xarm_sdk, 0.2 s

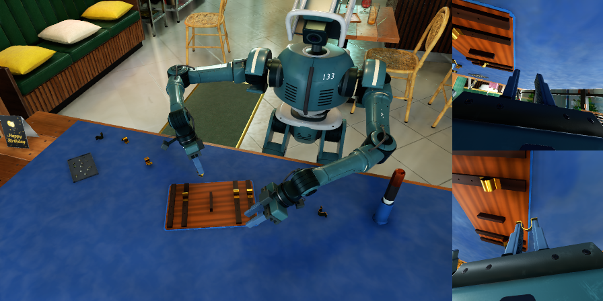R 448 -327 821, 13 35 -93, -77 -55 -31, 19. L 639 -84 855, 25 -67 -70, 94 35 0, 30. Base. Camera 1258 72 1663, -72 -26 -64, -32 95 -3
right.set_servo_cartesian([448.2, -326.5, 820.9, -161.3, 11.3, -50.9])
right.set_gripper_position(146)
left.set_servo_cartesian([639.1, -84.4, 854.9, -180.0, 45.9, 110.8])
left.set_gripper_position(231)
base.move(0.0, 0.0, 0.0)

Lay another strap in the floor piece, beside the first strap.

right.set_servo_cartesian([474.2, -281.2, 821.4, -163.4, 21.1, -54.0])
right.set_gripper_position(119)
left.set_servo_cartesian([639.0, -84.3, 854.9, -179.8, 45.9, 110.8])
